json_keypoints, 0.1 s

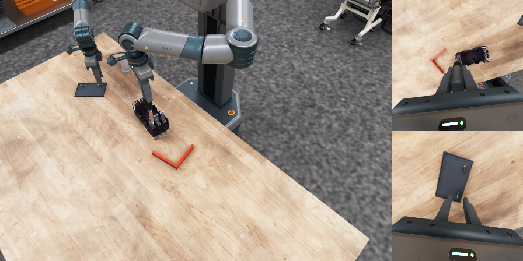R 604 -144 51, 0 0 -100, -59 -81 0, 36. L 609 291 261, -1 6 -100, -26 -96 -6, 29. Base. Camera 1005 968 1083, -41 -42 -81, -72 70 0
{"right": {"points": [603.9, -144.1, 170.8, 619.9, -121.8, 50.7, 587.3, -166.9, 50.9]}, "left": {"points": [609.9, 282.9, 381.2, 602.3, 267.0, 260.1, 615.0, 314.1, 262.9]}, "base": [0.0, 0.0, 0.000]}

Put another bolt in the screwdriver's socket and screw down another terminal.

{"right": {"points": [604.0, -143.9, 166.3, 614.3, -129.6, 46.2, 592.7, -158.9, 46.4]}, "left": {"points": [609.7, 283.0, 382.3, 605.9, 280.9, 262.0, 611.2, 300.3, 263.2]}, "base": [0.0, 0.2, 0.000]}
